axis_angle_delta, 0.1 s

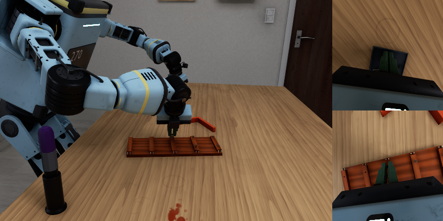R 495 -177 43, -9 50 -86, 99 17 0, 6. L 489 430 18, 26 23 -94, 67 -75 1, 2. Base. Camera 581 -1079 431, -11 94 -32, 99 12 1

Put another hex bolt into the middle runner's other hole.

right position: 0.1 -0.4 0.0; gripper: 0.0
left position: 0.0 0.0 -0.1; rotation: -0.54 0.84 -0.06 0.2; gripper: 0.0
